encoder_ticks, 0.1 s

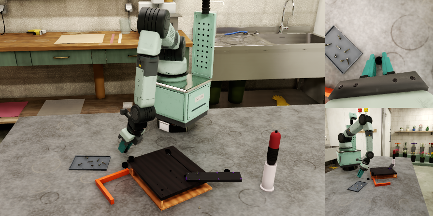R joints -27 58 -6 118 -54 28 -14, 365 5 33, 0 -51 -86, -100 0 1, 21. Camera 1141 840 712, -71 -58 -40, -63 78 0
1741,2704,1983,3386,1435,2371,1889,21

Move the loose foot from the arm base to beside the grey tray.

1743,2714,1984,3377,1438,2372,1891,0
